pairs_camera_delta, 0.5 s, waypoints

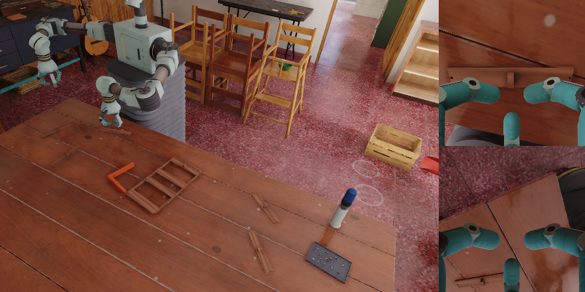R -933 -343 1639, -7 77 64, 98 -5 17, 30, tips 0 -23 133, 20 11 133, -20 11 132. L -563 -115 1558, -8 76 64, -93 18 -33, 30, tips 0 23 133, 20 -11 132, -20 -12 132. Base. Camera 997, 8 -77 -64

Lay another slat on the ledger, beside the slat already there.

R: position x=+0 y=+0 z=+0 rotation rx=-0.1 ry=+0.1 rz=+0.0 grip=-1 thumb thumb_x=+0 thumb_y=+0 thumb_z=+0 index index_x=+0 index_y=+0 index_z=+0 middle middle_x=-1 middle_y=+0 middle_z=+0 | L: position x=-1 y=+31 z=+25 grip=-4 thumb thumb_x=+0 thumb_y=-2 thumb_z=-1 index index_x=-2 index_y=+1 index_z=-1 middle middle_x=+2 middle_y=+1 middle_z=-1 | base forward=+0 left=+0 turn_left=+0.0
